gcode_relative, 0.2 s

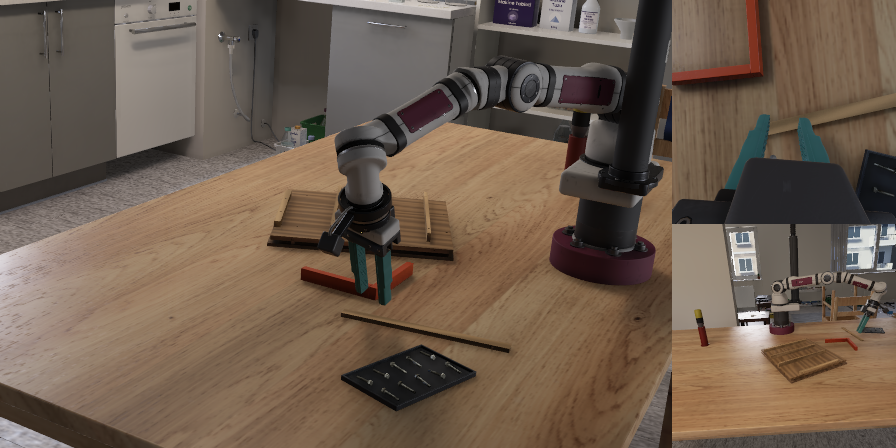R 217 437 49, 6 -40 -91, -98 17 -13, 30. Camera -309 1557 567, 44 -84 -32, -87 -49 6

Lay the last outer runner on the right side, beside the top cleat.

G91 G1 X-3.6 Y0.0 Z-0.1 A0.5 B0.5 C3.8 S30.1
